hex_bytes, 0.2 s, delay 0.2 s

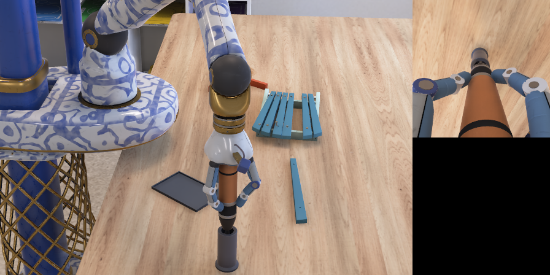R 41 742 1106, -1 100 -7, -97 1 25, 29, tips 0 -23 146, 23 10 147, -15 12 145. Base. Camera 903, 0 48 88, 100 0 0

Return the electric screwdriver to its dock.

8017FE816800800800E7E800800800800800800800800800800800800
